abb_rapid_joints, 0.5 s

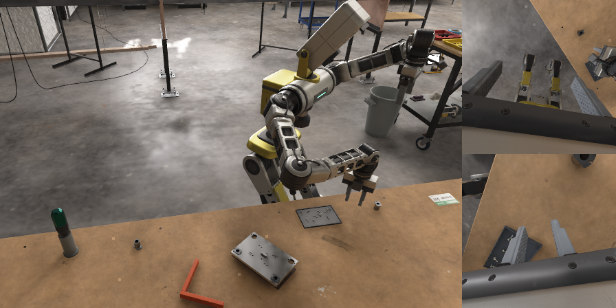R joints 69 47 -80 115 75 -91 -30, 387 -172 67, 0 0 -100, 99 11 0, 38. L joints 117 26 -76 89 -64 115 -108, 392 98 400, 1 0 -100, 0 -100 0, 110. Torso joints 357. Base. Camera 616 -1223 925, -51 65 -57, 78 63 2
T_ROB_R: MoveAbsJ [68.9,47.2,-79.8,114.9,74.9,-91.2,-30.0], vmax, fine, tool0;
T_ROB_R: g_MoveTo 38.2;
T_ROB_L: MoveAbsJ [116.8,26.2,-75.6,89.3,-64.5,114.8,-108.1], vmax, fine, tool0;
T_ROB_L: g_MoveTo 110.0;
Set_torso [357.3];
Set_base [0.0,0.0,0.0];

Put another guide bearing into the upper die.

T_ROB_R: MoveAbsJ [74.2,30.6,-81.1,97.8,76.4,-92.5,-61.5], vmax, fine, tool0;
